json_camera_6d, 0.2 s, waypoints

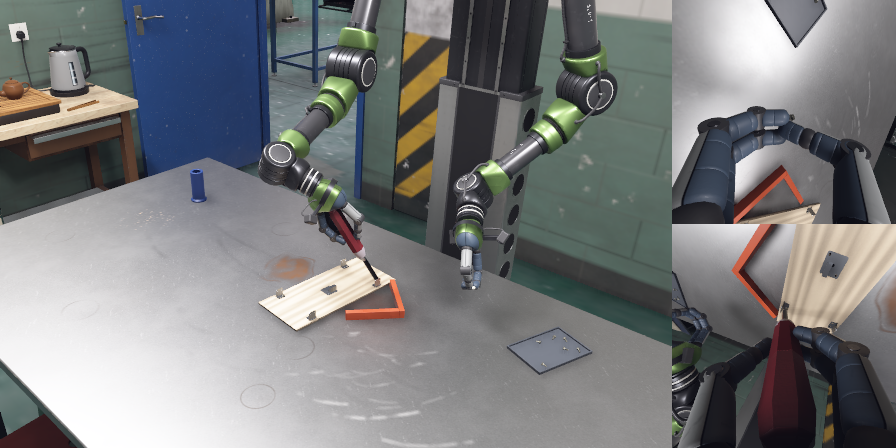R 31 25 1441, 47 73 49, -80 11 59, 19, tips 0 -18 145, 12 18 146, -12 17 146. L 292 143 1377, -1 99 -10, -36 -10 -93, 0, tips 0 3 128, 12 -4 130, -12 -4 131. Base. Camera 836, 2 -89 -46
{"right": {"position": [0.031, 0.025, 1.441], "rotation": [-0.376, 0.668, -0.642, -0.801, 0.114, 0.588], "gripper": 0.019, "thumb": [0.000, -0.018, 0.145], "index": [0.012, 0.018, 0.146], "middle": [-0.012, 0.017, 0.146]}, "left": {"position": [0.292, 0.143, 1.377], "rotation": [0.935, -0.029, -0.354, -0.356, -0.098, -0.930], "gripper": 0.000, "thumb": [0.000, 0.003, 0.128], "index": [0.012, -0.004, 0.130], "middle": [-0.012, -0.004, 0.131]}, "base": [0.000, 0.000, 0.000]}

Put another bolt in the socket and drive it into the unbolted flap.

{"right": {"position": [0.041, 0.001, 1.415], "rotation": [-0.362, 0.691, -0.626, -0.810, 0.099, 0.578], "gripper": 0.004, "thumb": [0.000, 0.000, 0.138], "index": [0.012, 0.001, 0.140], "middle": [-0.012, 0.002, 0.140]}, "left": {"position": [0.262, 0.117, 1.400], "rotation": [0.814, -0.039, -0.579, -0.573, -0.214, -0.791], "gripper": 0.000, "thumb": [0.000, 0.002, 0.128], "index": [0.012, -0.003, 0.129], "middle": [-0.012, -0.001, 0.129]}, "base": [0.000, 0.000, 0.000]}
